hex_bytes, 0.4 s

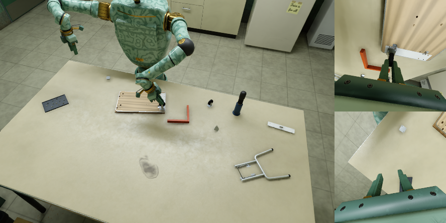R -583 843 1221, -1 100 0, 68 0 -73, 42. L -30 1021 953, 49 87 1, 2 -3 100, 10. Base. Camera 1854, 0 76 65, 100 -1 0

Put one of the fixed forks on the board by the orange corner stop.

8008008008008008009E68277F3835800800800FFF800800800
